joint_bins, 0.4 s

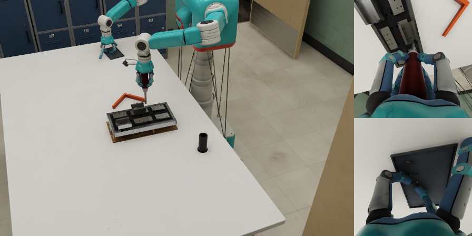R joints 57 42 -67 65 -106 74 73, 539 -300 3, 0 0 -100, -77 64 0, 13, tips 0 -13 111, 96 0 108, 0 14 111, -96 0 108. L joints 82 85 -87 99 -79 75 -32, 452 441 213, 1 -1 -100, 50 -87 1, 26, tips 0 21 122, 20 0 122, 0 -19 122, -19 0 122. Torso joints 456. Base. Camera 754 2011 1233, -22 -76 -61, -96 28 1

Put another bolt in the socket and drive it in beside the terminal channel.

127 126 128 124 128 126 126 31 128 126 129 128 128 128 128 129 129 128 128 128 128 128 128 128 128 128 128 23 128 128 128 128 128 128 128 128 128 128 128 128 128 128 128 128
